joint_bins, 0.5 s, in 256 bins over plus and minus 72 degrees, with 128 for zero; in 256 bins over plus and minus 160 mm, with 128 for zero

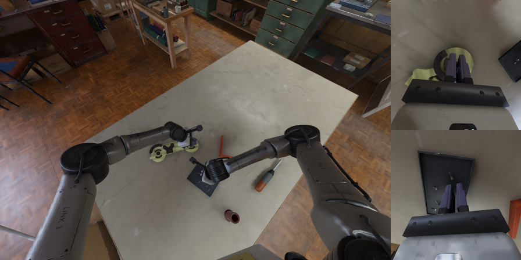R joints 57 39 -106 124 36 -66 -137, 323 -96 26, 15 21 -96, 82 -57 0, 8. L joints 73 9 -111 73 107 -39 -51, 503 -82 42, -12 -50 -86, -97 24 0, 6. Torso joints 363. Base. Head -16 62. Camera 222 -18 734, 45 -13 -88, -27 -96 0

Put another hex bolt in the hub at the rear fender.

127 128 128 126 127 129 128 0 128 128 128 127 128 128 127 0 128 128 128 128 128 128
